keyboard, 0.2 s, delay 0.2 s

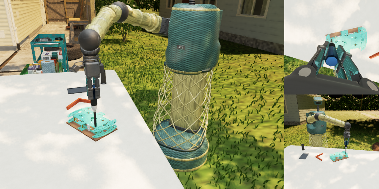R -203 378 869, 0 100 0, -35 0 93, 26. Base. Camera 599, 1 40 92, 100 -3 0

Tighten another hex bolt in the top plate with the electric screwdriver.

> f2 s1 x26
